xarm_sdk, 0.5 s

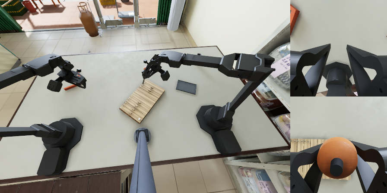R 372 -54 144, 30 39 -87, 79 -61 0, 38. L 302 342 149, 1 0 -100, -48 -88 -1, 34. Head -6 60. Camera -94 -7 652, 50 -5 -87, -10 -100 0
right.set_servo_cartesian([371.7, -54.4, 143.8, -180.0, -29.1, 52.5])
right.set_gripper_position(485)
left.set_servo_cartesian([302.3, 341.5, 149.5, -179.6, -0.4, -28.9])
left.set_gripper_position(434)
head.move(-5.6, 60.0)

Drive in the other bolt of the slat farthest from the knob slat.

right.set_servo_cartesian([383.7, -38.2, 140.9, -179.9, -19.1, 52.5])
right.set_gripper_position(426)
left.set_servo_cartesian([302.3, 341.5, 149.2, -179.6, -0.4, -29.0])
left.set_gripper_position(430)
